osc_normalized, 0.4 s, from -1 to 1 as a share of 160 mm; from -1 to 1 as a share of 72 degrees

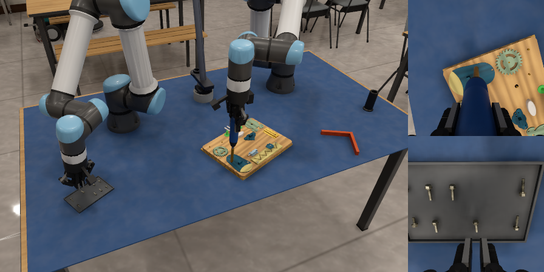R 411 -652 50, -18 -9 -98, 44 -90 0, 8. L 505 -95 214, -1 0 -100, -100 3 1, 32. Camera 1337 -579 925, -71 31 -63, 40 92 1

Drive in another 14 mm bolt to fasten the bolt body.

[0.000, 0.000, 0.000, 0.000, 0.000, 0.000, 0.79, 0.001, -0.001, -0.035, 0.000, 0.000, 0.000, 1.00]
